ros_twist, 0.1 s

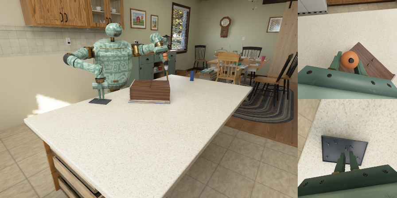R 577 -185 798, 0 0 -100, 22 98 0, 14. L 636 330 1064, 56 21 -80, 21 -97 -11, 35. Base. Camera 1854 -268 1240, -88 33 -35, 35 94 0

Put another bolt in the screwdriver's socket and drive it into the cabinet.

right_twist: {linear: {x: 0.000, y: 0.000, z: 0.000}, angular: {x: 0.00, y: 0.00, z: 0.00}}
right_gripper: {position: 0.014}
left_twist: {linear: {x: 0.000, y: 0.000, z: 0.000}, angular: {x: 0.00, y: 0.00, z: 0.00}}
left_gripper: {position: 0.000}
cmd_vel: {linear: {x: 0.000, y: 0.000}, angular: {z: 0.00}}
